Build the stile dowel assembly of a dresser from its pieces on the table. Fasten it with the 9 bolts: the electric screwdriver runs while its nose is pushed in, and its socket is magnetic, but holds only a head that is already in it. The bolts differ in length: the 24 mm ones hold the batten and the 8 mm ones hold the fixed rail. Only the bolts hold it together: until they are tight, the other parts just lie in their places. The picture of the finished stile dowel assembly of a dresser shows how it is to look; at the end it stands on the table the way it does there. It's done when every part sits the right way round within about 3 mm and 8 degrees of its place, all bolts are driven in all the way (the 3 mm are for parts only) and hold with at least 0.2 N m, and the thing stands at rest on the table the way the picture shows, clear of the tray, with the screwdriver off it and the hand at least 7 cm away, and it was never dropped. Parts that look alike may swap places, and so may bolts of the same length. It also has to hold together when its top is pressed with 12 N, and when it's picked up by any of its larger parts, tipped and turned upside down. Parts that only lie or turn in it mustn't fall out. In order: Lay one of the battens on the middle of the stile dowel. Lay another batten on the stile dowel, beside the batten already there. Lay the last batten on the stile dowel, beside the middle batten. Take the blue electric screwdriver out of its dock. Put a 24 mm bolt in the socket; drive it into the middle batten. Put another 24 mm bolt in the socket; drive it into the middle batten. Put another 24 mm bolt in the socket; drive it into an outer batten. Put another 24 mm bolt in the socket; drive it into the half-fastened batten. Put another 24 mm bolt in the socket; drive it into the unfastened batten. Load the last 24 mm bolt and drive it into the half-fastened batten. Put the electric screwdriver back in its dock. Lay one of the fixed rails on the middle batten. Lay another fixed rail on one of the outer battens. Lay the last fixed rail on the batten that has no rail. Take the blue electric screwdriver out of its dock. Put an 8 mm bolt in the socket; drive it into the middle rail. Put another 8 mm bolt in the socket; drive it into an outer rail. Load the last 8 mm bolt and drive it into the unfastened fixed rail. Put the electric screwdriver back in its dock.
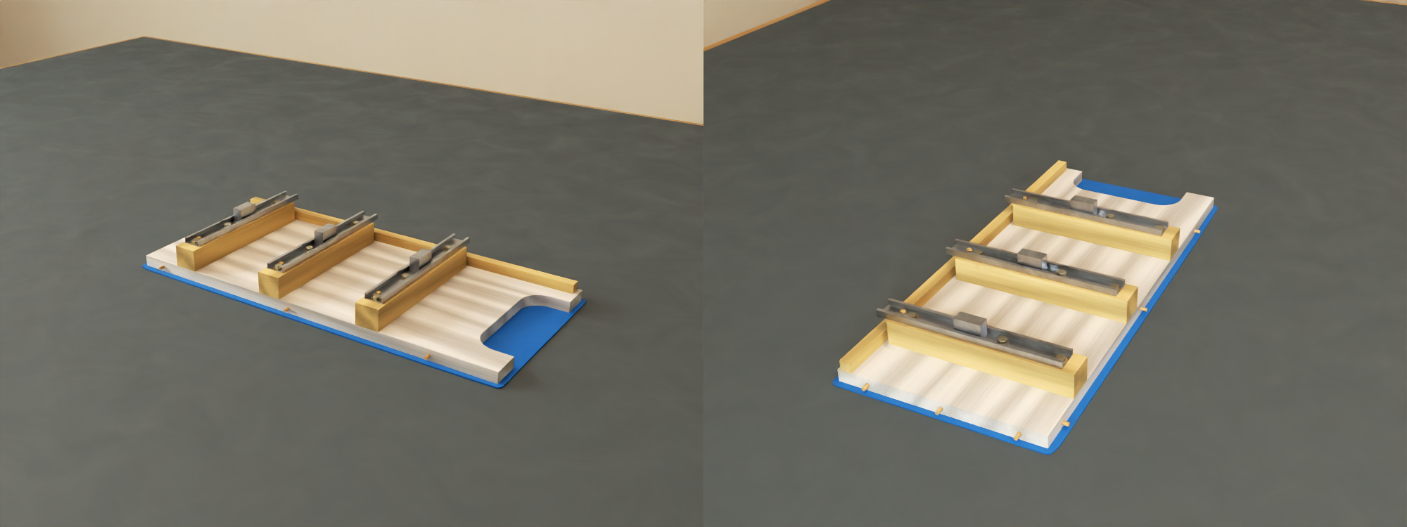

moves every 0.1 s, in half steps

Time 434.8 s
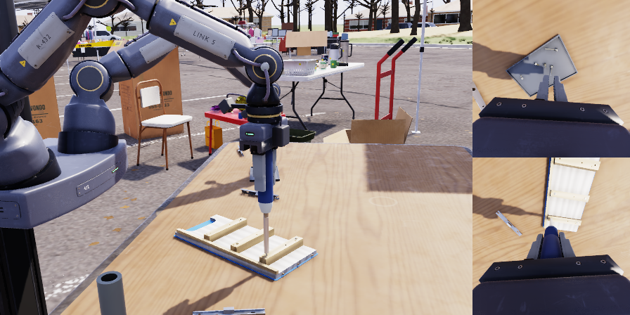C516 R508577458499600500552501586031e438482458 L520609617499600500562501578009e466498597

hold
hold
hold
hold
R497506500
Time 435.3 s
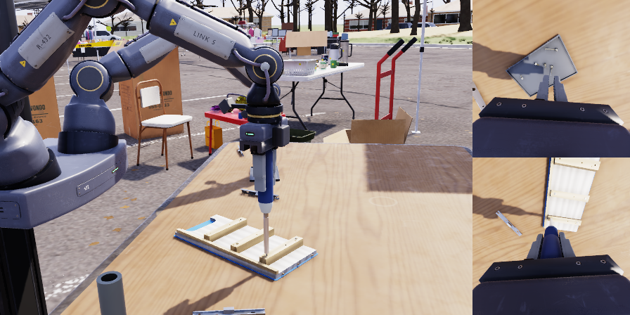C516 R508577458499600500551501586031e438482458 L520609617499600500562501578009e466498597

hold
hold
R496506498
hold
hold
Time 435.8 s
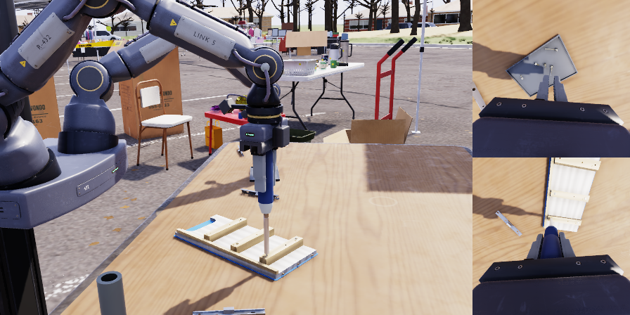C516 R508577458499600500551501586031e438482458 L520609617499600500562501578009e466498597

hold
R497506500
hold
hold
hold
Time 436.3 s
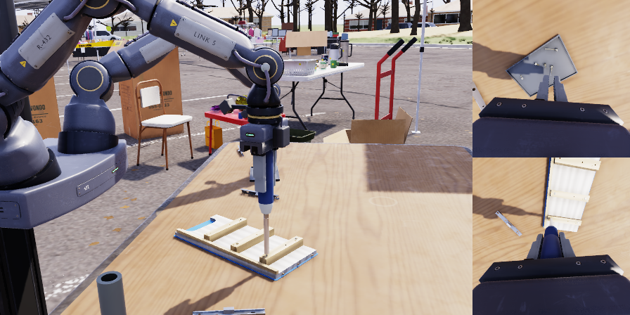C516 R508577458499600500551501586031e439483458 L520609617499600500562501578009e466498597

hold
R496506498
hold
hold
R497506500
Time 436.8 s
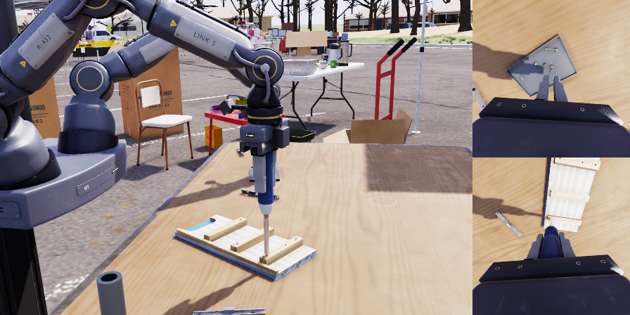C516 R508577458499600500551500586031e439483458 L520609617499600500562501578009e466498597

hold
hold
hold
hold
R496506498
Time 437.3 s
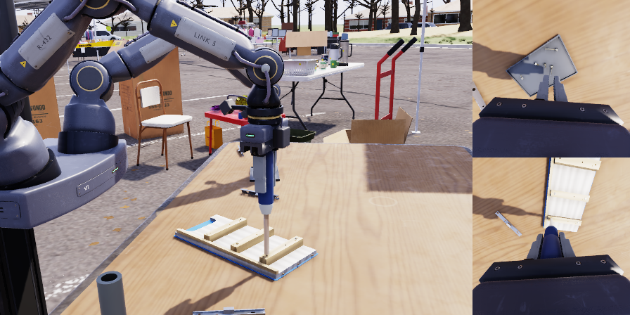C516 R508577458499600500551501586031e439483458 L520609617499600500562501578009e466498597

hold
hold
R497506500
hold
hold
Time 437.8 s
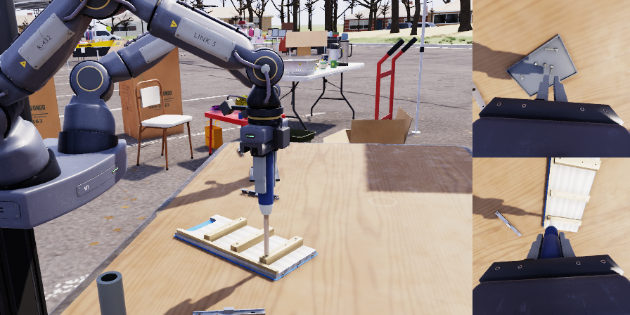C516 R508578458499600500551500586031e439483458 L520609617499600500562501578009e466498597

hold
hold
hold
R496506498
hold
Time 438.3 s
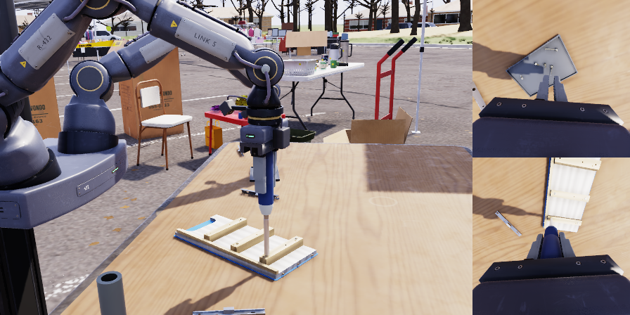C516 R508578458499600500551501586031e439483458 L520609617499600500562501578009e466498597

hold
R497506500
hold
hold
hold
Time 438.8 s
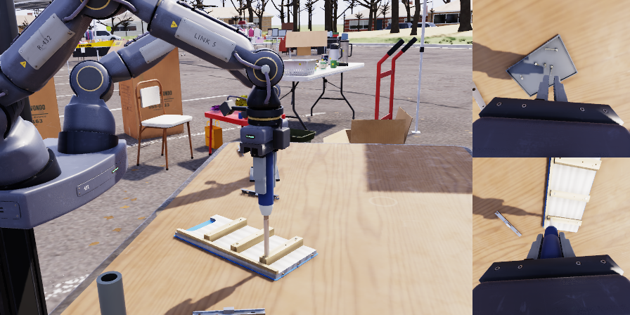C516 R508578458499600500551501586031e439483458 L520609617499600500562501578009e466498597

hold
hold
hold
R497506500
hold
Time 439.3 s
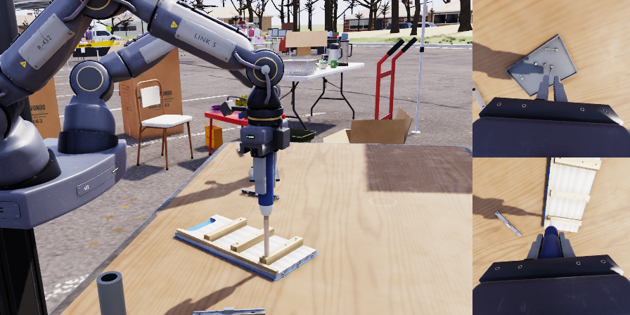C516 R508578458499600500551501586031e439483458 L520609617499600500562501578009e466498597

hold
hold
R496506498
hold
hold
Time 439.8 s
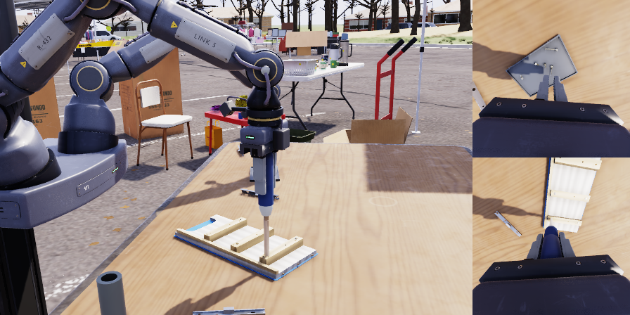C516 R508578458499600500551500586031e439483458 L520609617499600500562501578009e466498597

R497506500
hold
R497498500
R497494500
hold
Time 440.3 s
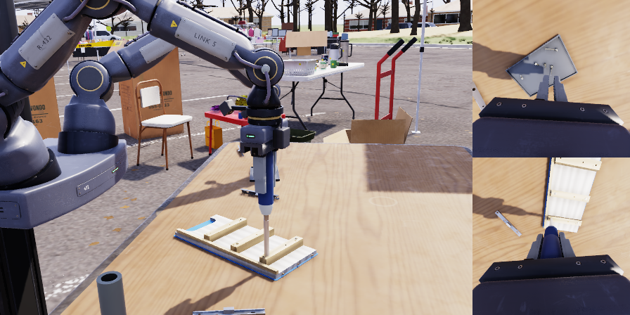C516 R508578458499600500551501586031e439483458 L520609617499600500562501578009e466498597

hold
hold
hold
R497498500
hold
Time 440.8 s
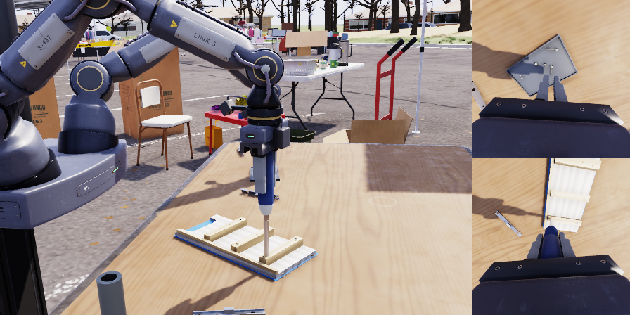C516 R508578458499600500551501586031e439483458 L520609617499600500562501578009e466498597

R497500500
R497502500
R497504500
R497506500
hold
R497506500
hold
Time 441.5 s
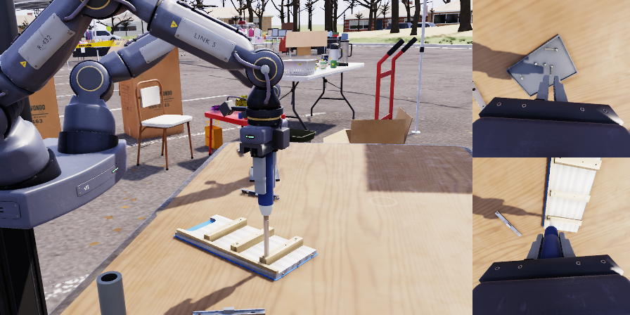C516 R508578458499600500551501586031e439483459 L520609617499600500562501578009e466498597

hold
R496506498
hold
hold
R497506500
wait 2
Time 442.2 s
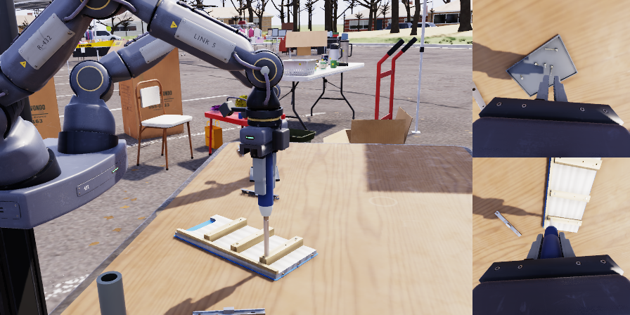C516 R508578458499600500551501586031e439483458 L520609617499600500562501578009e466498597

hold
hold
R497502500
R497496500
R497496500
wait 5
R497498500502498499500
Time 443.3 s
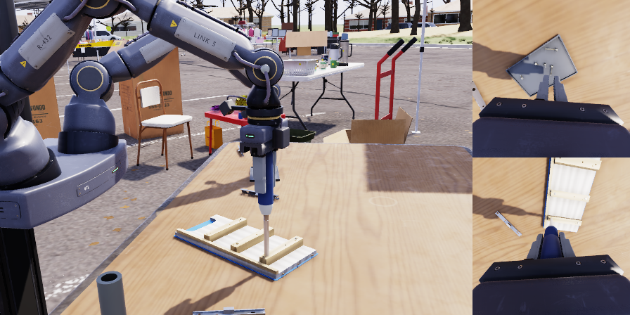C516 R508578458499600500551501586031e439483458 L520609617499600500562501578009e466498597

R497498500502494499500
R497496500502492499500
R497490500
R498484501
R498484501
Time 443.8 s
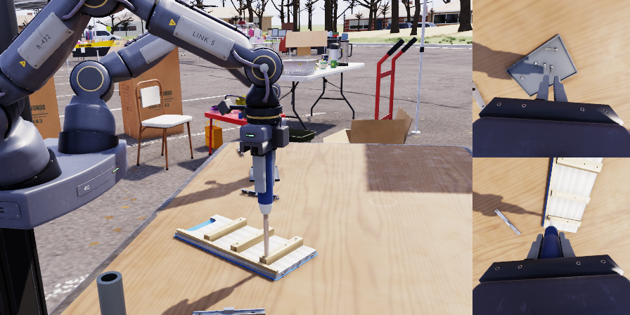C516 R508577458500600500548500588031e438482458 L521609617499600500562501578009e466498597

R497492500500498500500
hold
R497498500500500500500
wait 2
R497496497
hold
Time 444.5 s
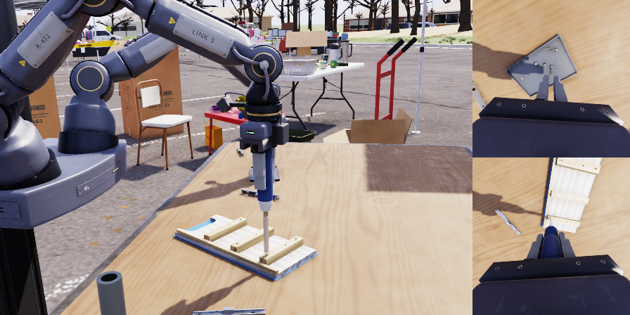C516 R508576458500600500548500588031e438482458 L520609617499600500562501578009e466498597

hold
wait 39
R497494500 L499500498
R499488498 L497506500
R499480498 L497514500
R497474497 L496522498
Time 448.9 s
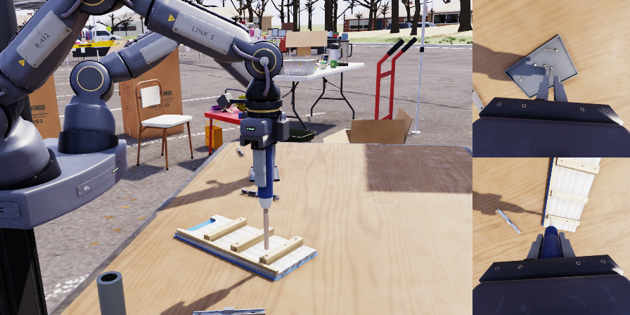C516 R508574458500600500548500588031e437481458 L520611617499600500562501578009e466499597

R496474498 L497526497
R496480498 L499526498
R497488500 L499522498
L497516500
L497512500
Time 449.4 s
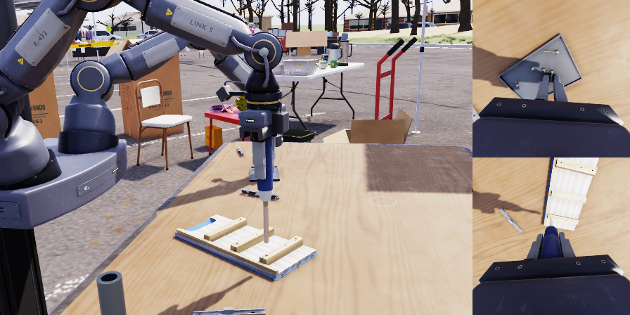C516 R508571458500600500548500588031e436480458 L520617617499600500562501578009e468503597

L497508500
L499506498
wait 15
L499500498500500500497
hold
hold
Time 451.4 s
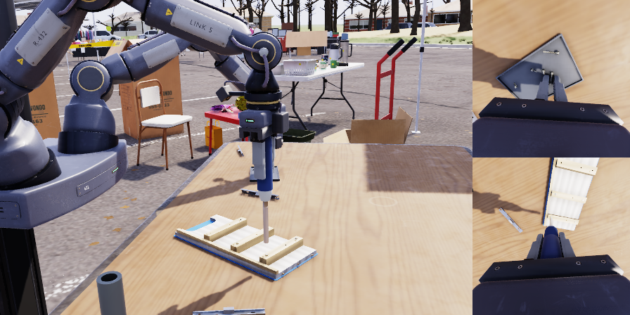C516 R508571458500600500548500588031e436480458 L520619617499600500562501578009e469505598

hold
hold
L496500498500500500497
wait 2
L497500500500500500504
hold
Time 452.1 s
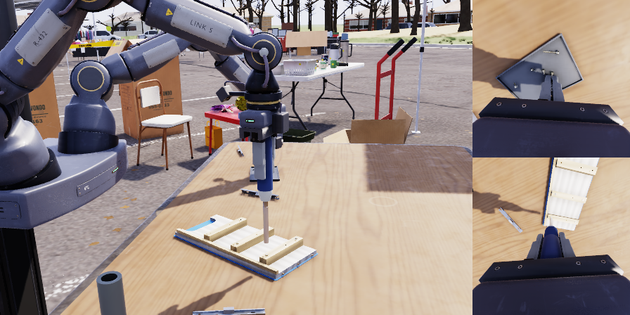C516 R508571458500600500548500588031e436480458 L520619617499600500562501578002e469504597

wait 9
R497496500 L497498500
R495494507 L497494500
R490490516500498500500 L497488500
R484480537500496500500 L496476495499498498500
R479470556500494500500 L494464490497496500500
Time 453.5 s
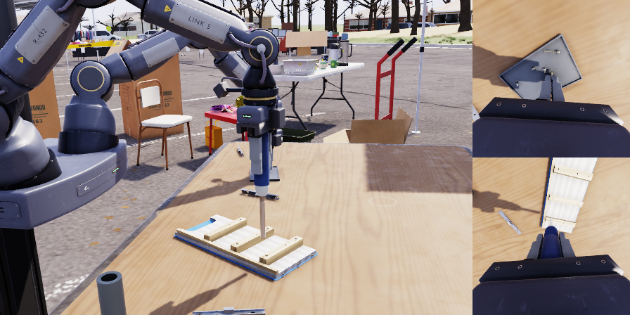C516 R506568463500600500546500589031e435478459 L520616617500600499562501579002e468503598

R473462574500492500500 L486456477490486503500
R469458581500492500500 L479454463482474507500
R464454588500490500500 L471454443472460513500e486472502
R464454588500490500500 L463454427464450517500
R463456590500492500500 L458452418461444522500
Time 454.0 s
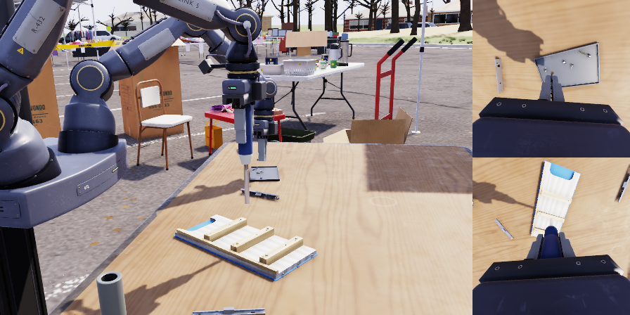C516 R499559483500600500539500592031e428470468 L515606606494598481538520590002e464494598

R463458590500492500500 L458454415461442528500
R462458592501490502500 L458458415462444532500
R462456592501490502500 L459464414463446536500
R461458590502492499500 L458468415464448541500
R462460589502492499500 L458470418463450544500
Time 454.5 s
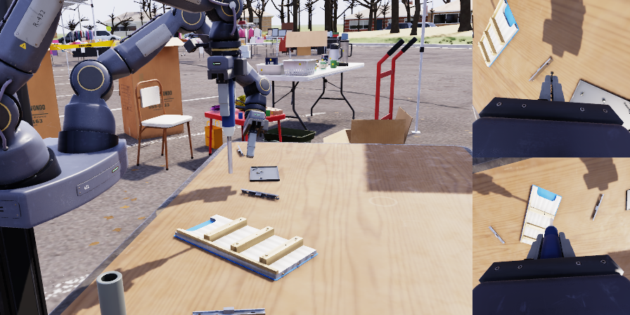C516 R489548509500600500532500595031e422465477 L503595582485580442476554581002e461491600

R461458590500490500500 L458470418466454547500
R464456588500490500500 L458472418466458549500
R465460584500492500500 L459472420467462554500
R466466578500492500500 L458474418466464557500
R473480561500492500500 L459478420469468560500
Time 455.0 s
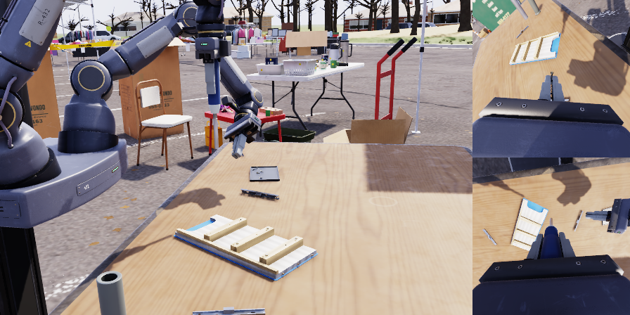C516 R481538531500600499524501597031e418464486 L493589562480551416427549547002e461493602

R482492544 L459482422470472561500e519532495
R489502525 L457484424469476563500
R494504508 L457486427469482563500
R496504498 L461486431474486556500
L466486434480490548500
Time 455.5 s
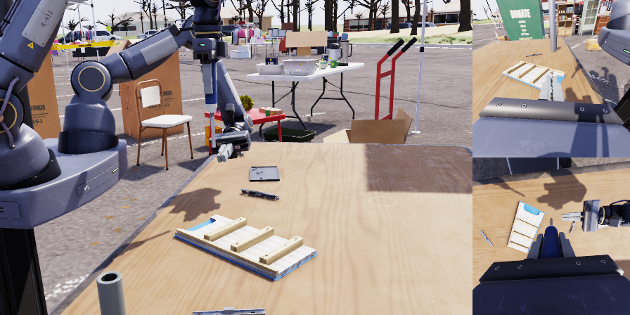C516 R479540536500600499523501597031e418465490 L483585543478516404403510524002e466502601

L475484445487494532500
L483486457491498518500
L490488472
L493490482
hold
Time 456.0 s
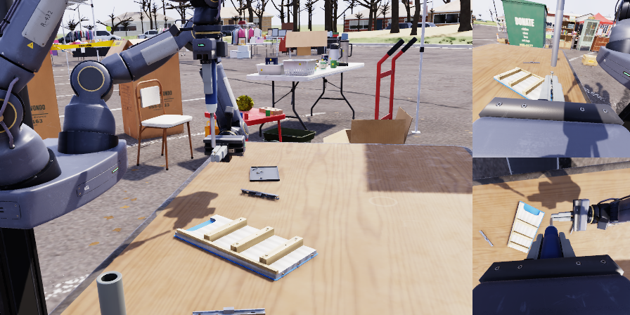C516 R479540536500600499523501597031e418465490 L480582535478508403403500522002e468504599

hold
hold
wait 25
R499498498502504499500
R500502500502528499500
R500508500500554500500
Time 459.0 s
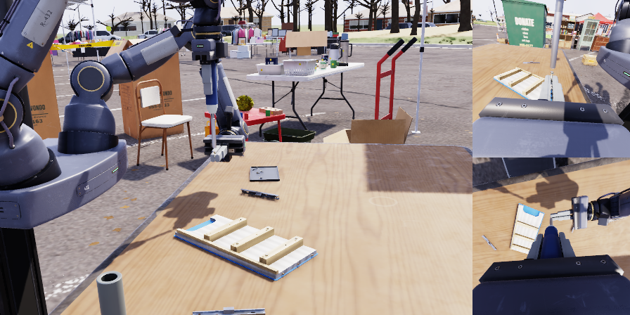C516 R480540536500600500535500593031e417465490 L480582535478508403403500522002e468504599

R498510501500568500500
R497508500500570500500
R497504497500562500500
R499502498500550500500
R499498498500526500500
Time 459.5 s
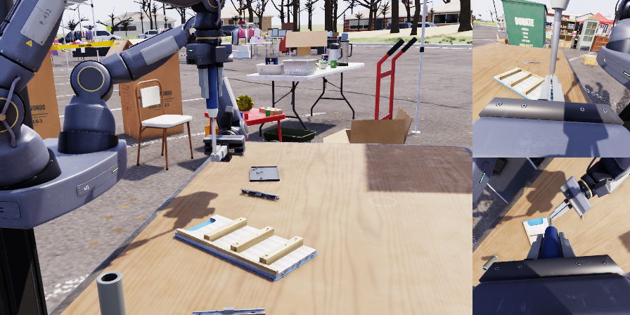C516 R480543536500600499578501563031e416465494 L480583535478508403403500522002e468504599

hold
hold
R497498500502500499500
hold
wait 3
R497496497500498500500
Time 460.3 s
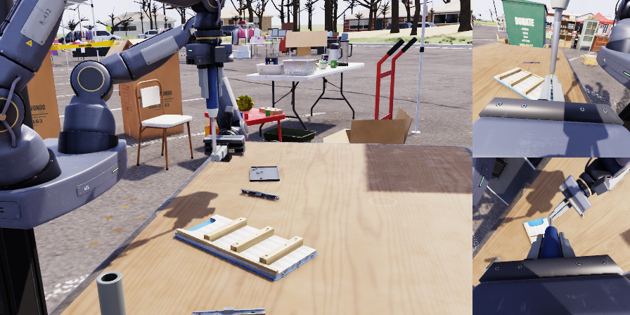C516 R480543536500600499579500562031e416465495 L480583535478508403403500522002e468504599

R497498497500478500500
R497498497502454499500
R497498497502440499500
R499498498502436499500
R497498500500436500500
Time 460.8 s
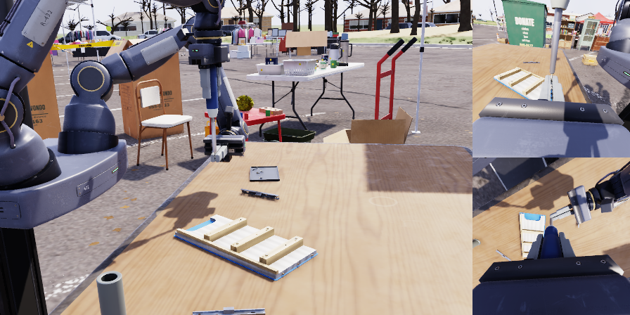C516 R480543536500600500554500584031e417465492 L480583535478509403402500522002e468504599

R497498500502438499500
R496498498502438499500
R495498497502436499500 L497496497
R497498497502436499500
R497498497500438500500
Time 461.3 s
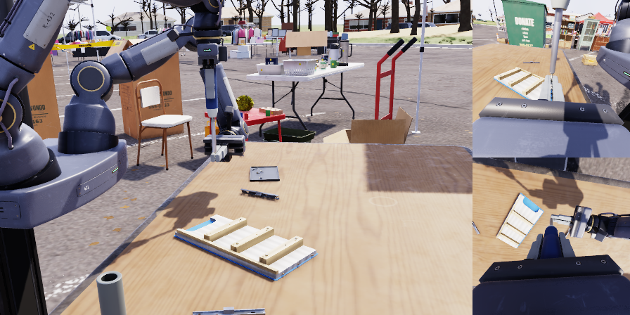C516 R480543535500600500495500600031e420466488 L480582535478509403403500522002e468503599

R499498498500438500500
R497498500500444500500
R497496500503482500500
R497496500503530500500
R497496500502558499500
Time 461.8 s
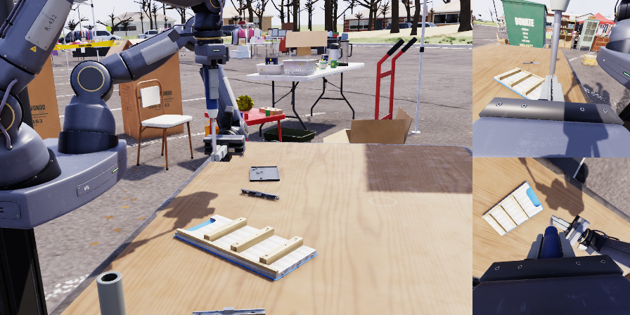C516 R480543535499600500471500596031e421466486 L480582535478508403403500522001e468503599

R496496501500564500500
R497496500502562499500
R499496498502562499500
R499496498500562500500
R499496498500564500500
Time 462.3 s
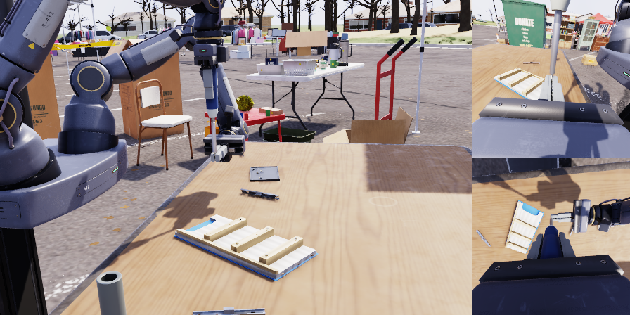C516 R480543536500600500527500596031e418466490 L480582535478508403403500522002e468503599

R497498500502562499500
R496498498502562499500
R499498498500562500500
R499498498500560500500
hold
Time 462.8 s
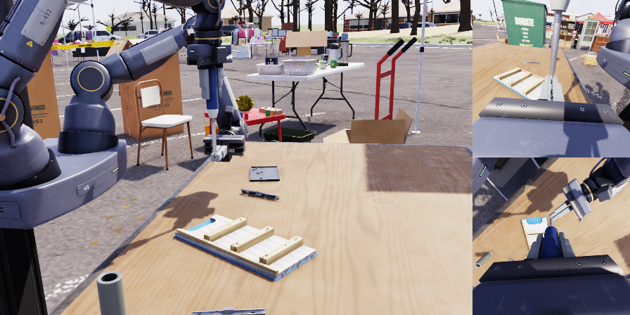C516 R480543536500600500574500567031e416465494 L480582535478508403403500522001e468503599

R496496498499506498500
R497496497499494498500
hold
hold
hold
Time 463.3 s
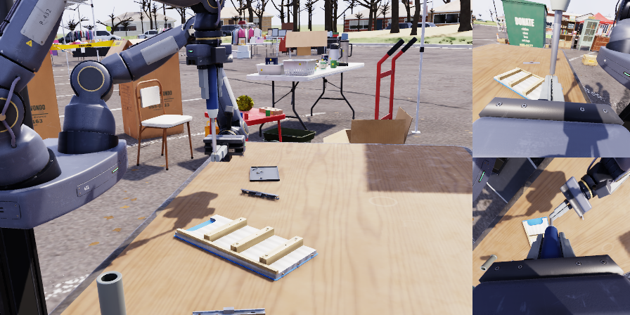C516 R480543536500600500575500566031e416465494 L480582535478508403402500522001e468503599

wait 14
L497500500500500500514
L497500500500500500511
hold
hold
hold
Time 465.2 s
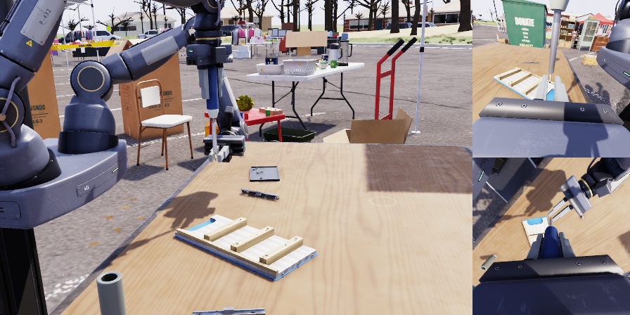C516 R480543536501600499575500566031e416465494 L480583535478508403402500522012e468504599

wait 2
L498498501
L501500507
L504502520503500500500
R497494497 L508502535507500499503
R502494490501498502500 L514502554517500499500
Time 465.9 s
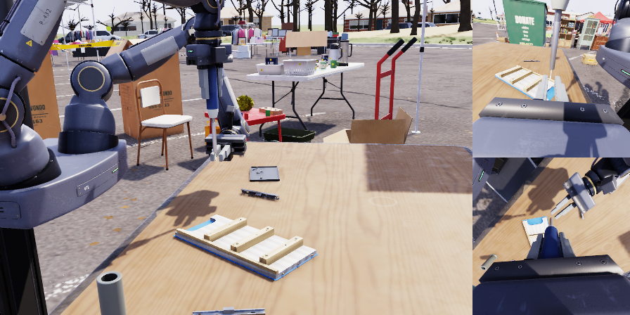C516 R480543536501600499575500566031e416465494 L481583538478509403403499522012e467503600

R507498481500496500500 L518502568527500498500
R516514463500490500500 L525502583538498499500e481452493
R525528445500486500500 L530502592547496497500
R532538432500482500500 L534506597553496495500
R535542429502480499500 L534510600554496496500
